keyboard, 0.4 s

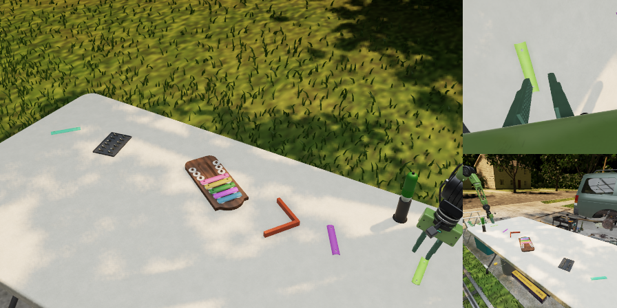R 571 1075 973, -28 96 -6, -83 -21 52, 30. Base. Camera 1123, 1 59 81, 100 -1 0

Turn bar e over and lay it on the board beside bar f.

> d7 f10 s3 k14 q1 j1
